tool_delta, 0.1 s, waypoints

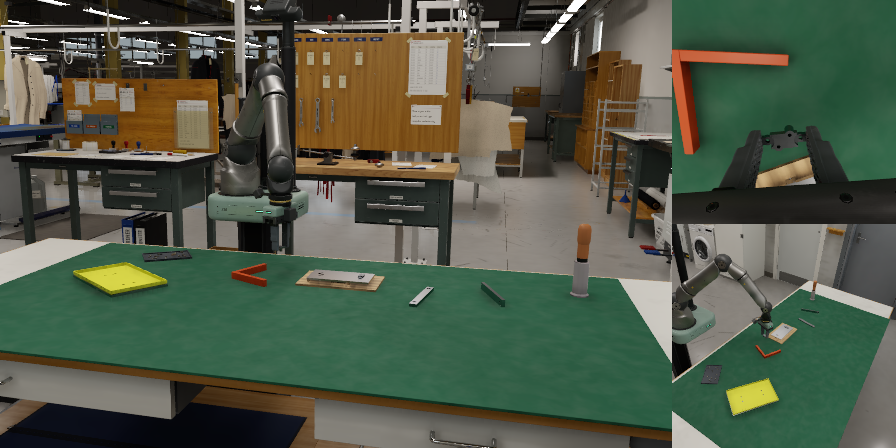R -158 443 1902, 0 100 2, 52 -1 85, 40. Base. Camera 532, 0 20 98, 100 -1 0

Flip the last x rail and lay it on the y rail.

R455505502499499487493 B500501500
